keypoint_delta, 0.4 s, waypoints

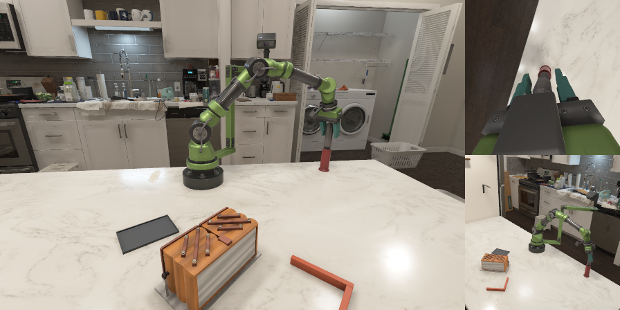R 442 241 992, 28 94 21, 61 0 -79, 50. Camera 417, 0 33 94, 100 0 0

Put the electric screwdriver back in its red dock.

R499464500
